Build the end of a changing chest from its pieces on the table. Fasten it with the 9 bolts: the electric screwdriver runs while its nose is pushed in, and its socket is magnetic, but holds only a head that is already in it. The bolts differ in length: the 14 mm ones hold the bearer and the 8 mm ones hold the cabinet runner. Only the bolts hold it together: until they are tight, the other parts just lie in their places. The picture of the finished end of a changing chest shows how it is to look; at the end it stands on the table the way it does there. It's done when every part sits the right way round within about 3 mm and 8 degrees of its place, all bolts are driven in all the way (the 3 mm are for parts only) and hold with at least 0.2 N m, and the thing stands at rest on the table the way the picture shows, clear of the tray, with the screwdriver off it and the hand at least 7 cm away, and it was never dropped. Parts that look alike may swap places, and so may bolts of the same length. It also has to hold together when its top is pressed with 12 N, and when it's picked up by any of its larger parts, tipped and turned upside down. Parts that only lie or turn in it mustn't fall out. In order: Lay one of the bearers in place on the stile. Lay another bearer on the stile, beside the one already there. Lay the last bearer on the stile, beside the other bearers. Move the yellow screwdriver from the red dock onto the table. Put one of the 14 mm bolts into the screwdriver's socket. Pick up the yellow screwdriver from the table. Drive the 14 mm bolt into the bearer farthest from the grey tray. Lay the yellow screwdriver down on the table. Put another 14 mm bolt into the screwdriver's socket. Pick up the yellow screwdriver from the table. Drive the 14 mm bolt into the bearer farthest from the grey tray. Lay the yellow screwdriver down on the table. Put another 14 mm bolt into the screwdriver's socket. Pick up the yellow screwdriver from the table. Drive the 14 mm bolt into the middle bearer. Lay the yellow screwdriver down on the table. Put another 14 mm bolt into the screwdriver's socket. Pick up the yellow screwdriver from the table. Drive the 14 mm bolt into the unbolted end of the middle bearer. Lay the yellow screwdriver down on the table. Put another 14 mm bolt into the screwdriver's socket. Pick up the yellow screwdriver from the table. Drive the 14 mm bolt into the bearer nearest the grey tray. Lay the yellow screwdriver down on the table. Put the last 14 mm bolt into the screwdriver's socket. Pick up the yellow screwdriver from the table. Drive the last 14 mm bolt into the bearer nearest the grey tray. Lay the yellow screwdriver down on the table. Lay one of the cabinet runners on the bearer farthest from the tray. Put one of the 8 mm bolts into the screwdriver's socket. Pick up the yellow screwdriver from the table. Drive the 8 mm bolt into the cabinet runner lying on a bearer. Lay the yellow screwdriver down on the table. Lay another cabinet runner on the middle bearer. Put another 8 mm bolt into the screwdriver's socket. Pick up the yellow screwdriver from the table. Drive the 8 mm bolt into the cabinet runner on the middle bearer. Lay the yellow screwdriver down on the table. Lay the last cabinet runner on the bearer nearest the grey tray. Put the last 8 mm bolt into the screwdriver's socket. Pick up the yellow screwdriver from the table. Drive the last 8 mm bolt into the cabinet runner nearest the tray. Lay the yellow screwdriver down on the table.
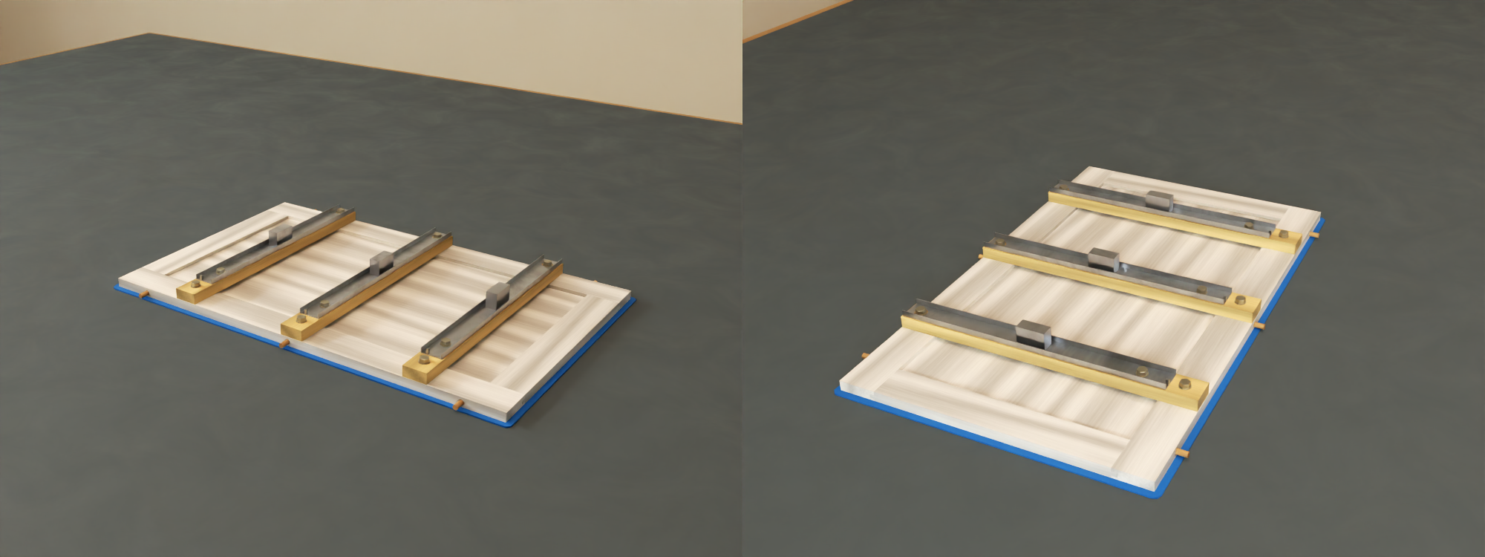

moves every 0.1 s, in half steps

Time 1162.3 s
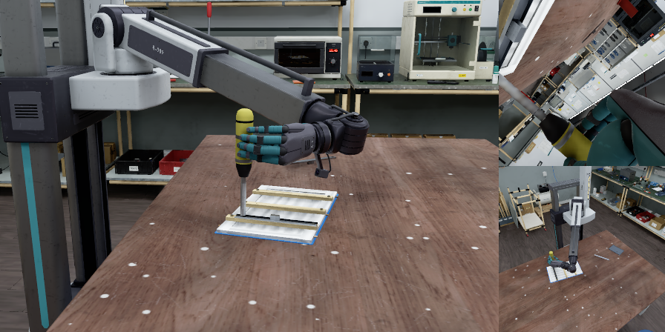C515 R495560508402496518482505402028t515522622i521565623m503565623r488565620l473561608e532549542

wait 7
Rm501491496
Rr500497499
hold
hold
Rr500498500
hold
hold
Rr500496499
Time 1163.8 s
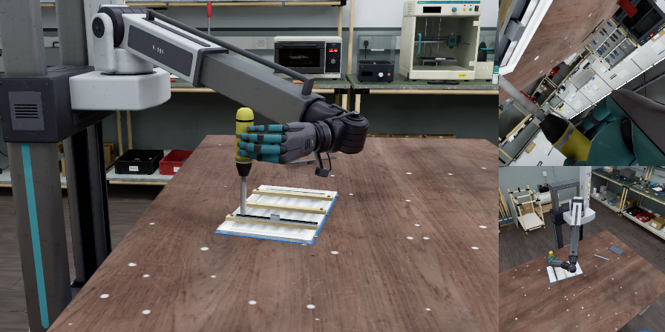C515 R496559508402496518482505402028t515522622i521565623m504565623r487565620l473561608e532549542

hold
Rm501492497
hold
hold
hold
Rm500492497
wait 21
Rr501496499
hold
hold
hold
R502500501501500498500
hold
R500502500
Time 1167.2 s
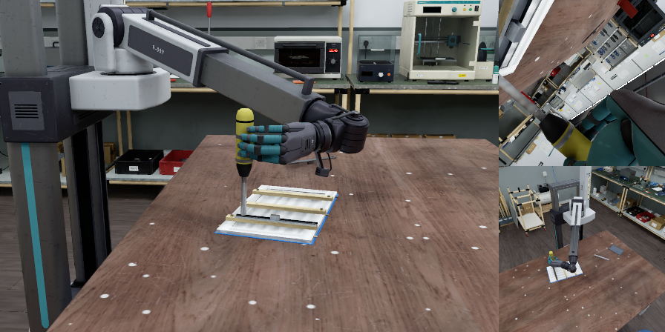C515 R496559508402497518482505402028t515522622i521565623m505565623r488565620l473561608e532549542

hold
hold
hold
hold
hold
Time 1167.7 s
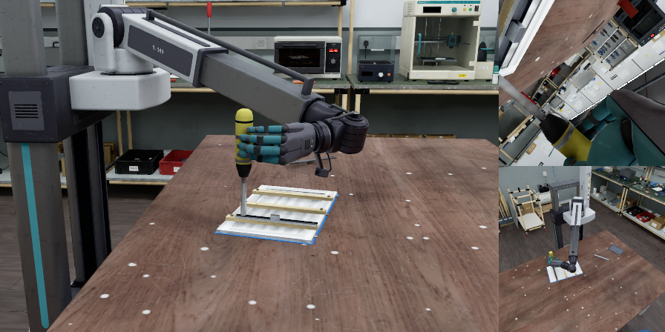C515 R495560508402497518482505402028t515522622i521565623m504565623r488565620l473561608e532549542

hold
hold
hold
hold
hold
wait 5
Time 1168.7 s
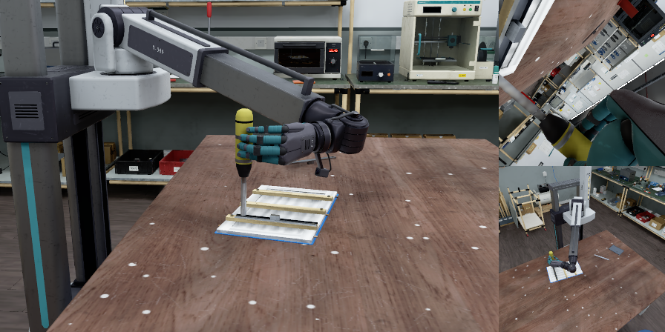C515 R495560508402497518482505402028t515522622i521565623m504565623r488565620l473561608e532549542

hold
hold
Rm500493498
hold
hold
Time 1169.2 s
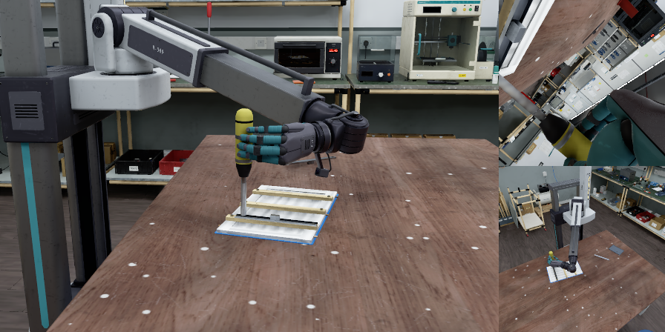C515 R495560508402497518482505402028t515522622i521565623m504565623r488565620l473561608e532549542

Rt501527491m500492497
hold
hold
hold
hold
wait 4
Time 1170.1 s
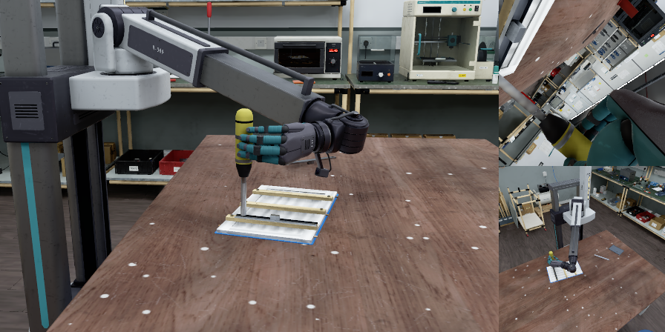C515 R495560508402497518482505402028t515522622i521565623m504565623r488565620l473561608e532549542

hold
hold
Rr500496499
hold
hold
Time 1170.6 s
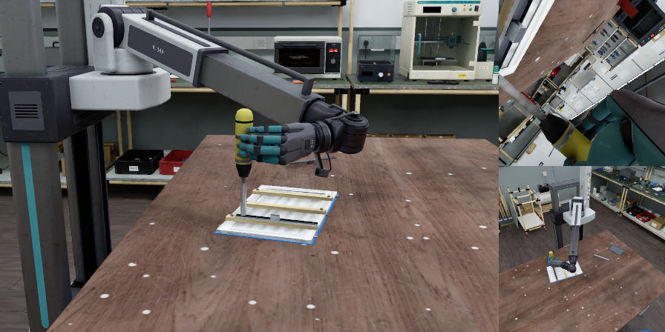C515 R495560508402497518482505402028t515522622i521565623m504565623r487565620l473561608e532549542

hold
hold
hold
hold
hold
hold
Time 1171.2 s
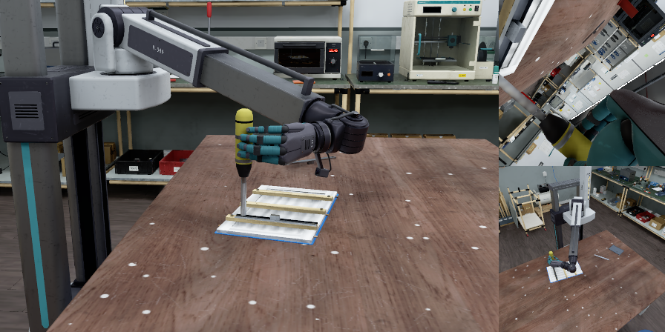C515 R495560508402497518482505402028t515522622i521565623m504565623r487565620l473561608e532549542

R502498501
R502494501
hold
hold
hold
hold
hold
hold
hold
hold
Rt500527491
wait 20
Rt499527491
hold
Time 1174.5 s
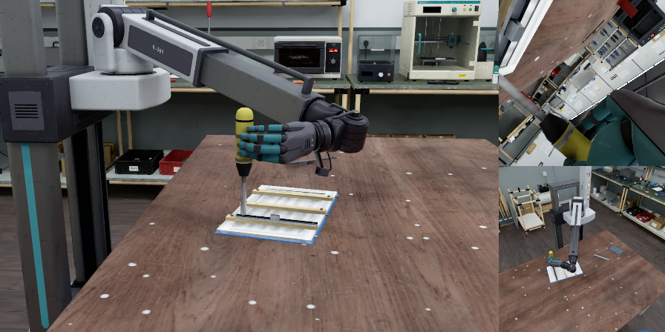C515 R496559508402497518482505402028t515522622i521565623m504565623r487565620l473561608e532548542

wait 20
R502500501
R502502501
hold
hold
hold
hold
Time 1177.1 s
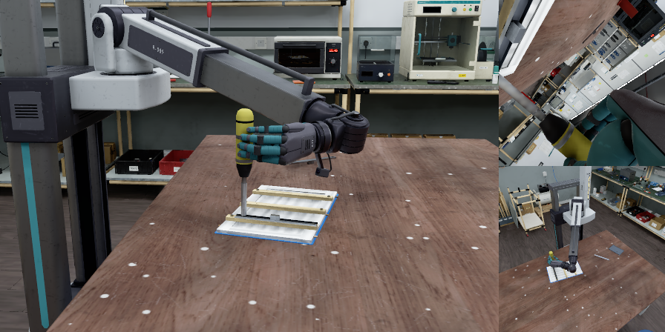C515 R496560508402497518482505402028t515522622i521565623m504565623r487565620l473561608e532549542

hold
hold
hold
hold
hold
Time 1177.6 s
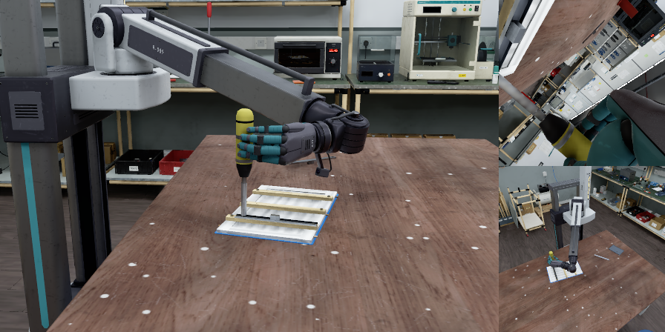C515 R496560508402497518482505402028t515522622i521565623m504565623r487565620l473561608e532549542

hold
hold
hold
hold
hold
hold
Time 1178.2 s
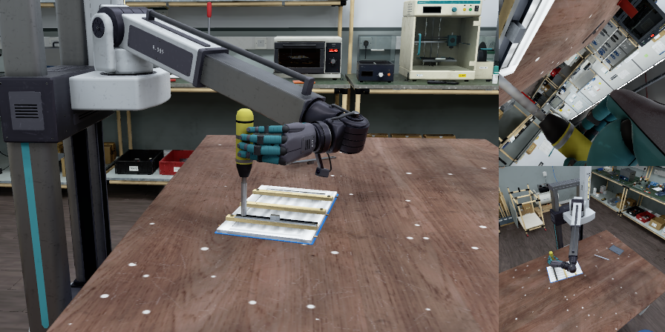C515 R496560508402497518482505402028t515522622i521565623m504565623r487565620l473561608e532549542

hold
hold
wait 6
Rm500493497
hold
hold
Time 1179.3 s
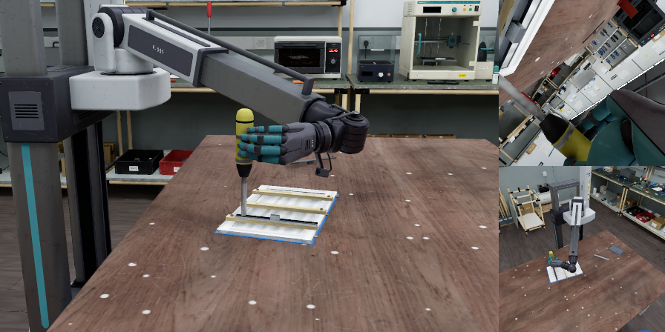C515 R496560508402497518482505402028t515522622i521565623m504565623r487565620l473561608e532549542

Rr500495499
Rm501493498
hold
hold
hold
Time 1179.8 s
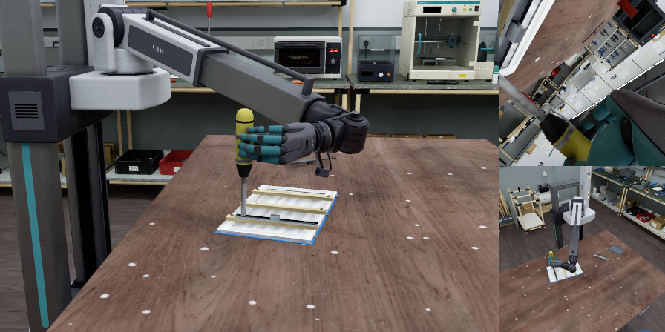C515 R496560508402497518482505402028t515522622i521565623m504565623r487564620l473561608e532549542

hold
hold
hold
hold
hold
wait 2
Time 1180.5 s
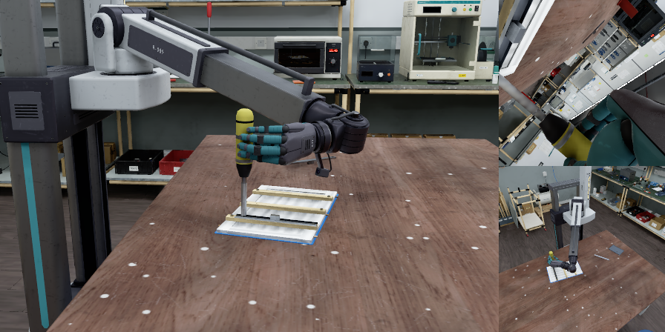C515 R496560508402497518482505402028t515522622i521565623m504565623r487564620l473561608e532549542

hold
Rr501494498
hold
hold
Ri500487497r501495499
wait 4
R501500503501500503500
hold
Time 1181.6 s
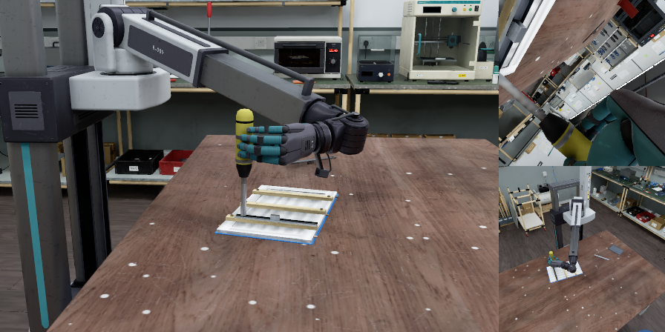C515 R496560508402496518482505402028t515522622i521565623m504565623r488564621l473561608e532549542

R500498500r500494498
hold
hold
R502500501
Rr501495499
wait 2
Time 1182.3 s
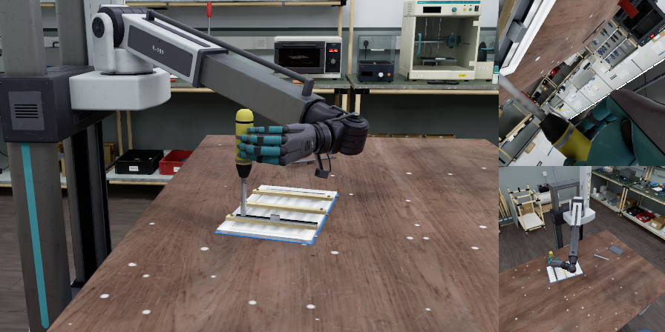C515 R496560508402496518482505402028t515522622i521565623m504565623r488564621l473561608e532549542

Rr500494498
hold
hold
hold
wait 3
Rt500527491
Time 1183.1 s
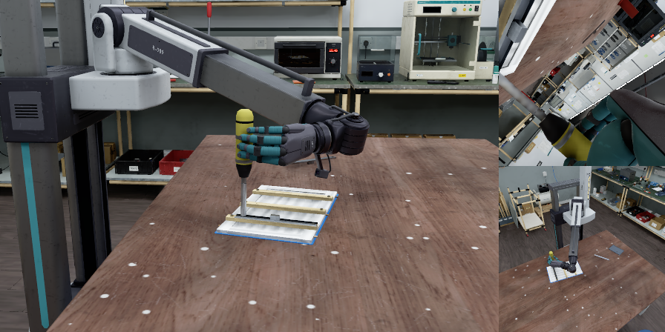C515 R496560508402496518482505402028t515522622i521565623m504565623r487564620l473561608e532549542

hold
hold
hold
hold
hold
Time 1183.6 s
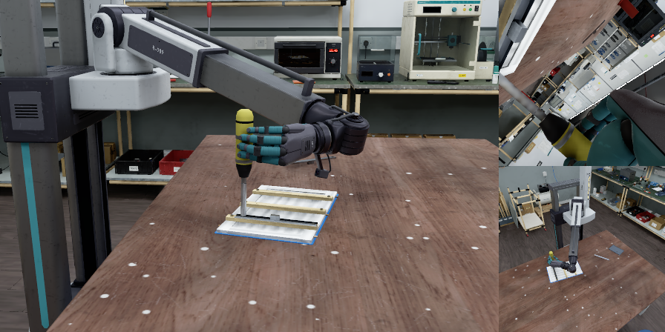C515 R496560508402496518482505402028t515522622i521565623m504565623r487564620l473561608e532549542

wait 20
Rr501494498
hold
hold
Rr501495498
hold
hold
R502502501r500496499
R502504501
hold
hold
R500504500r501495499
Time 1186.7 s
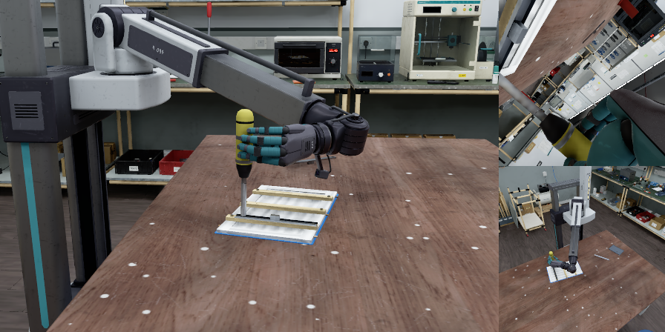C515 R496560508402496518482505402028t515522622i521565623m504565623r487565620l473561608e532550542

hold
hold
hold
R502504501r500494498
Rt501527491m500493497
hold
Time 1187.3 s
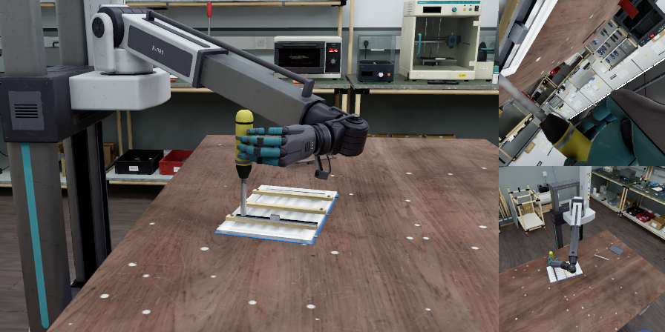C515 R495560508402496518482505402028t514522622i521565623m504565623r487564620l473561608e532550542

hold
hold
Rr501495499
hold
hold
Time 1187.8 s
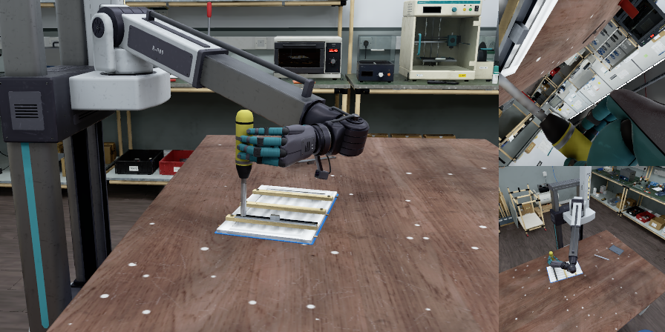C515 R495560508402496518482505402028t514522622i521565623m504565623r487564620l473561608e532550542

Rr501494498
hold
hold
Rr501495498
Rt502527491
hold
Rr500496499
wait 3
Rt503536486i499481495m500490497r501494498
Rt504540482i499478494m500489496r501493498
R502504501t504541482
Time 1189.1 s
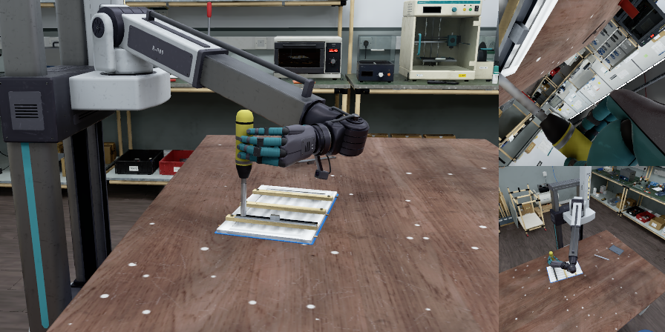C515 R495560508402496518482505402028t514522622i520565623m503565623r488564620l473561608e532550542

hold
hold
R500504500t505541481r500494498
R500506500
hold
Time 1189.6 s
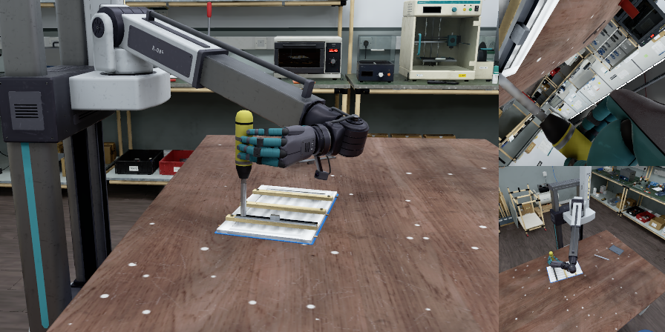C515 R495561508402496518482505402028t514522622i520565623m503565623r487564620l473561608e532550542

R502504501
hold
hold
hold
hold
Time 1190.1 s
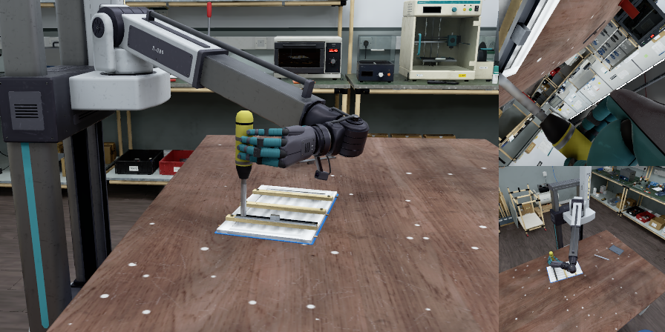C515 R495561508402496518482505402028t514522622i520565623m503565623r487564620l473561608e532551542

R502504501
hold
hold
R500504500
hold
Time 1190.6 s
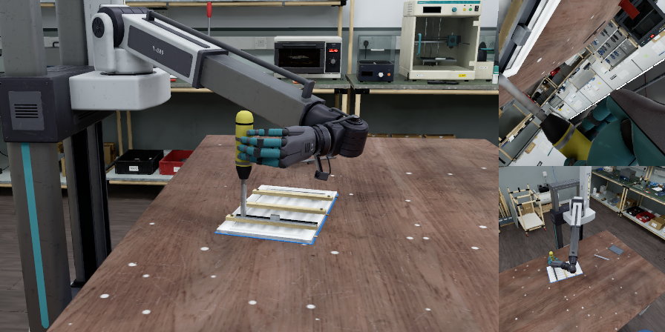C515 R495561508402496518482505402028t514522622i520565623m503565623r487564620l473561608e532551542

hold
hold
R502504501
hold
R502506501
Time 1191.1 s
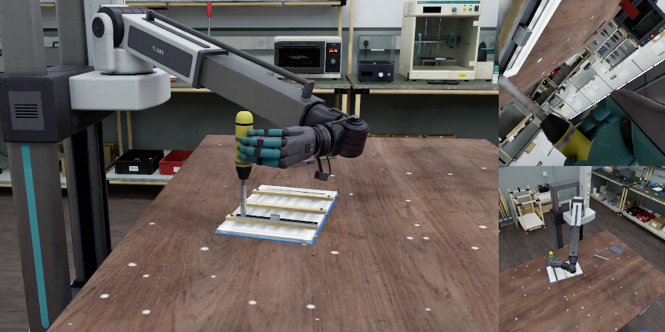C515 R495561508402496518482505402028t514522622i520565623m503565623r487564620l473561608e532551542

hold
hold
Rr501495499
hold
hold
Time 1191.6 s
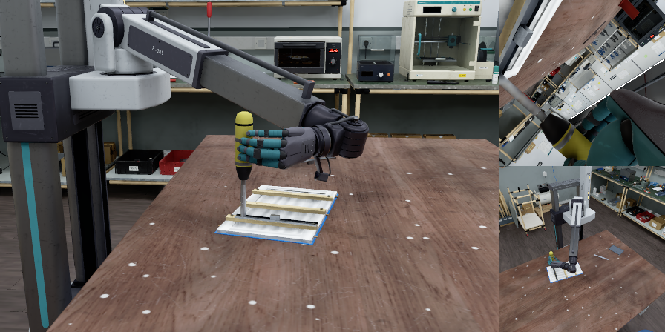C515 R495561508402496517483505402028t515521623i520564623m503564622r488563620l473561608e532551542

hold
R502502501i500480494
R503504499t505543480i500479494r500494498
hold
Rm501489496
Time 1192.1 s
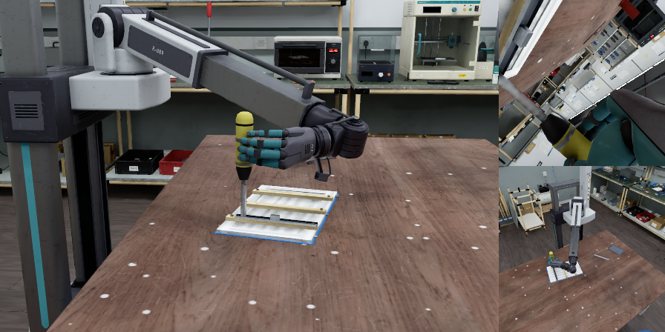C515 R495561508402496518482505402028t514522622i520565623m503564623r487563620l473561608e532551542

hold
hold
R502506501
hold
hold
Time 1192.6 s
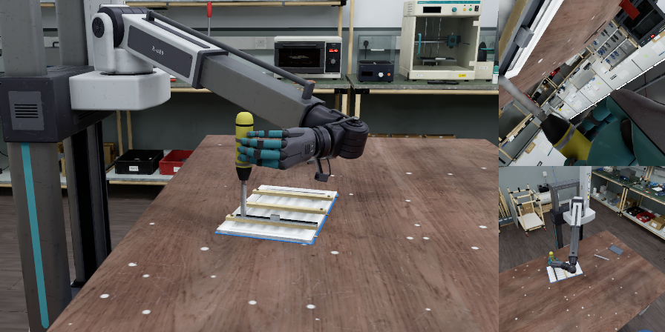C515 R495562508402496518482505402028t514522622i520565623m503564623r487563620l473561608e532551542

hold
hold
hold
hold
R500502500t504539483i500481495m501491497r501495499
